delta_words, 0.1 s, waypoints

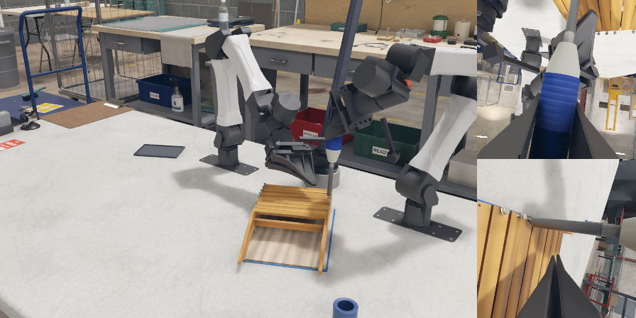R 168 509 1087, 19 50 -84, 27 -85 -45, 3. L 212 393 1088, -65 48 58, -68 -5 -73, 37. Camera 618, -1 38 92, 100 2 0

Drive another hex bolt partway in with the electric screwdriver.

R up 1 near 1 tipaway 0 L up 1 tipaway 0 close 10
